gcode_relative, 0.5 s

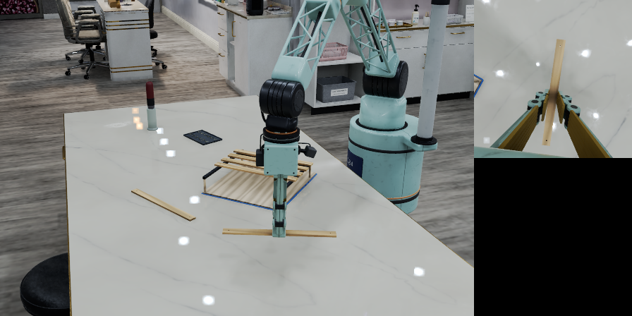R 681 622 85, 1 2 -100, 35 94 2, 21. Base. Camera 1128 1802 786, -25 -89 -38, -96 28 -1

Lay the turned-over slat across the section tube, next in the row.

G91 G1 X-7.9 Y-107.0 Z33.1 A0.0 B0.0 C-7.2 S9.6
